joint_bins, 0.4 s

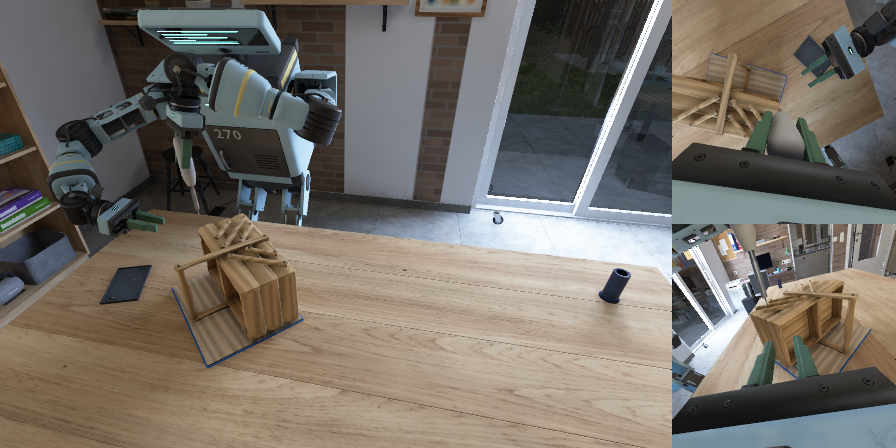R joints 94 43 -90 83 -15 53 78, 519 -77 945, -11 98 -19, 99 12 0, 26. L joints 119 20 -69 98 90 -100 38, 488 28 1122, 18 -17 -97, -65 -76 1, 33. Torso joints 431. Base. Camera 1211 565 1468, -82 -18 -54, -21 98 0

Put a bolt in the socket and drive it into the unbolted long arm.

163 116 106 108 95 168 146 61 128 172 137 178 147 125 137 0 124 128 128 128
